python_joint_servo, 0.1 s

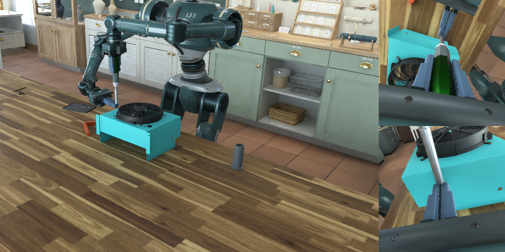R joints 37 53 -74 80 -20 58 -121, 399 -151 127, 0 98 -19, 100 -1 0, 1. L joints 92 -11 -89 73 -88 91 -1, 401 -141 300, -1 1 -100, -100 -8 1, 27. Torso joints 477. Base. Camera 1639 1157 770, -75 -53 -38, -59 80 5
right.servo_j([0.641, 0.930, -1.299, 1.397, -0.355, 1.020, -2.117])
right.gripper.move(0.001)
left.servo_j([1.604, -0.184, -1.558, 1.283, -1.539, 1.591, -0.023])
left.gripper.move(0.027)
torso.move(0.477)
base.move(0.000, 0.000, 0.000)

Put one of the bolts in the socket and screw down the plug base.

right.servo_j([0.640, 0.931, -1.297, 1.398, -0.353, 1.022, -2.119])
right.gripper.move(0.000)
left.servo_j([1.608, -0.182, -1.555, 1.286, -1.538, 1.592, -0.021])
left.gripper.move(0.000)
